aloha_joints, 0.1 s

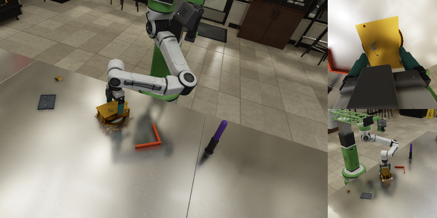R joints -49 71 91 117 -71 -96 -35, 697 -76 86, 3 -1 -100, -53 -85 -1, 94. Torso joints 364. Base. Camera 1420 271 846, -73 -9 -68, -28 95 17
[-0.852, 1.235, 1.594, 2.035, -1.234, -1.681, -0.606, 1.00, 0.364, 0.000, 0.000, 0.000]

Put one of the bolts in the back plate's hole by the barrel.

[-0.850, 1.242, 1.583, 2.039, -1.245, -1.689, -0.609, 1.00, 0.364, 0.000, 0.000, 0.000]
